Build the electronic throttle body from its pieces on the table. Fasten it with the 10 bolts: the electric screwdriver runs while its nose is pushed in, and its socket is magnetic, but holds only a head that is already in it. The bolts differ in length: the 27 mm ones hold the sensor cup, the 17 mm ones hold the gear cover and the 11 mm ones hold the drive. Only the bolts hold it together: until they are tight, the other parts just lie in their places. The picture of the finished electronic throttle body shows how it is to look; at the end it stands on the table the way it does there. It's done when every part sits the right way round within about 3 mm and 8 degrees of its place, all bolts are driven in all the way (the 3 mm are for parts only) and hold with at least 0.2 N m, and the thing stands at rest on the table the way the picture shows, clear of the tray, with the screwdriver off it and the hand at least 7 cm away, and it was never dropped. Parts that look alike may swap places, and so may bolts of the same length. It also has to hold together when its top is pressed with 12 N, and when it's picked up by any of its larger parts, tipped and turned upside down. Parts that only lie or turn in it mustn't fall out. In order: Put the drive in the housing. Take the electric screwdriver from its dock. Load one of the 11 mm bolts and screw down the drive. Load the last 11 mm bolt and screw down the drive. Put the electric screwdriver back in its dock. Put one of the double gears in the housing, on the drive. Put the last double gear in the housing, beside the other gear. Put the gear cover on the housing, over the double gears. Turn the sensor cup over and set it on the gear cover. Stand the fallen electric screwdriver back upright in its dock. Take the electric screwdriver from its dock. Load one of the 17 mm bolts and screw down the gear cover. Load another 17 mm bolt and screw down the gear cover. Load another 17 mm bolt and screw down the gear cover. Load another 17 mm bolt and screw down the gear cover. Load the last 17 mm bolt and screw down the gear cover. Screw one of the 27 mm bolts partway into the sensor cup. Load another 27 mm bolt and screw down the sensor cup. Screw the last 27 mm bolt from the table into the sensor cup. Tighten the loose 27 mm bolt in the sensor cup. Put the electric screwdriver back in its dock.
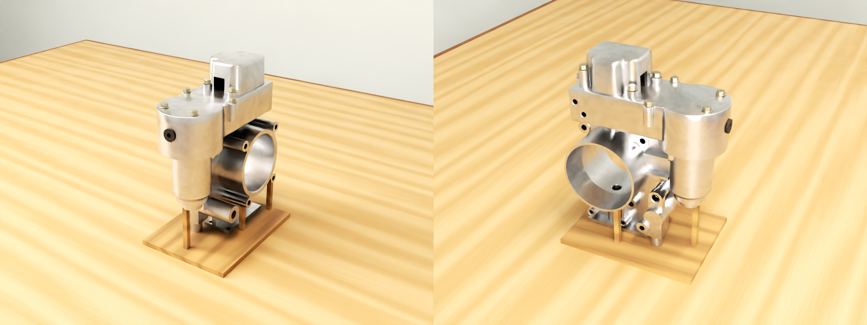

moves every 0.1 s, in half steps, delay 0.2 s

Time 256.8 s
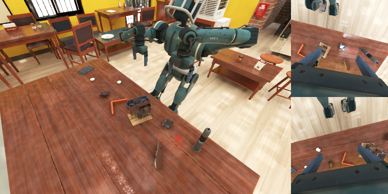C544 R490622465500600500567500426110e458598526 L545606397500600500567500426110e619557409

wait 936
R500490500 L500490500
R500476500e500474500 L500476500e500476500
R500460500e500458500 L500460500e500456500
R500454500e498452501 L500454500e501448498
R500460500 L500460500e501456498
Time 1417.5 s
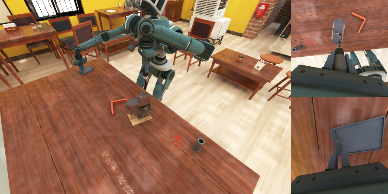C544 R340685529494599490552512585012e402617580 L500600405498600499462500592030e571572405

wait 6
R500502500
R500504500
R501508498
R501510498
R502512499499502502500
R500512500
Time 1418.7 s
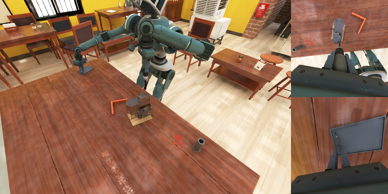C544 R340686529494599490552512585012e402617580 L500600405498600499462500592030e571572405

R500510500
R499508498
R499508498
R500510500
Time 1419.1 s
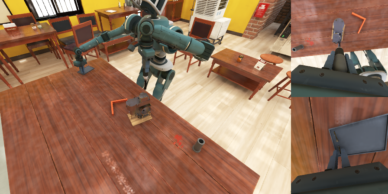C544 R340688529493599489553513584012e402618580 L500600405498600499462500592030e571572405

R500510500
R500510500
R500508500
R500500500
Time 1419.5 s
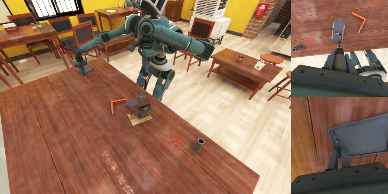C544 R340690529493599489553513584012e402619579 L500600405498600499462500592030e571572405

hold
hold
hold
R500500500
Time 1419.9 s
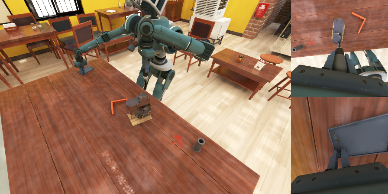C544 R340690529493599489553513584012e403619579 L500600405498600499462500592030e571572405

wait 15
R500500500500500500496
hold
hold
hold
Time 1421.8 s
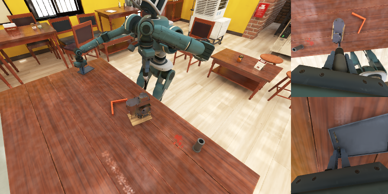C544 R340690529492599489553513584011e403619579 L500600405498600499462500592030e571572405

hold
R502500501
R503500503502500499500
R503502503503500497500
R500502500507500496500
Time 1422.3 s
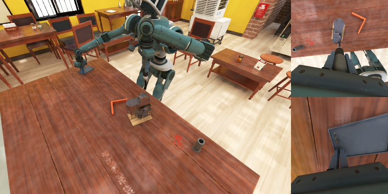C544 R340690529492599489552513584005e403619579 L500600405498600499462500592030e571572405

R500502500510500493500
R500502500510500493500
R500504500511500495500
R500502500507500496500
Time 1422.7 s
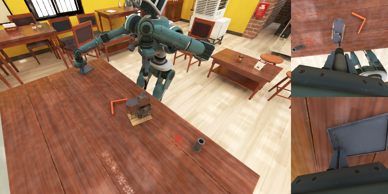C544 R340691529496600494553507585005e402619576 L500600405498600499462500592030e571572405

hold
hold
hold
R500500500500500500495
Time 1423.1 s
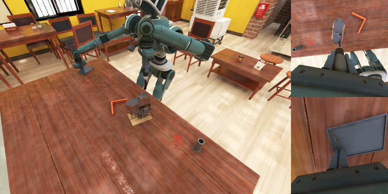C544 R340691529499600500553501585005e401618571 L500600405498600499462500592030e571572405

hold
hold
hold
hold
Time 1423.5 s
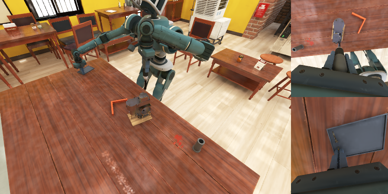C544 R340691529499600500553501585003e401618571 L500600405498600499462500592030e571572405

hold
hold
hold
hold
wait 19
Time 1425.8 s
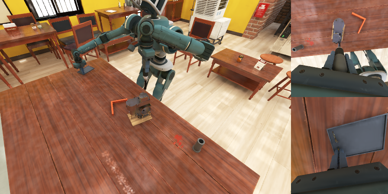C544 R340691529499600500553501585003e401618571 L500600405498600499462500592030e571572405

hold
hold
hold
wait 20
L500500500
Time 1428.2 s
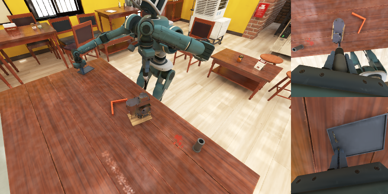C544 R340691529499600500553501585003e401618571 L500600405498600499462500592030e571572405

L500504500
L501510498
L501512498
L499512498
L499510498
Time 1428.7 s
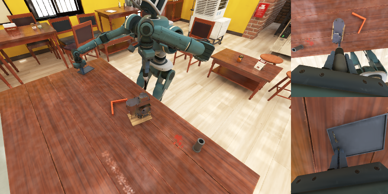C544 R340691529499600500553501585003e401618571 L500601405498600499462500592030e571572405

L500506500
L500502500
L500500500
L500500500
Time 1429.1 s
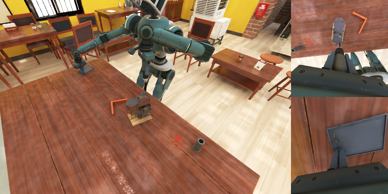C544 R340691529499600500553501585003e401618571 L500603404498600499462500592030e572573405

hold
hold
hold
hold
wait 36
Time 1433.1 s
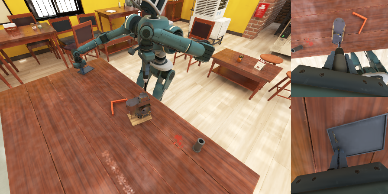C544 R340691529499600500553501585003e401618571 L500604404498600499462500592030e572573405

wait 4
L500500500
L501504502
L501508502
L500512500
L500512500
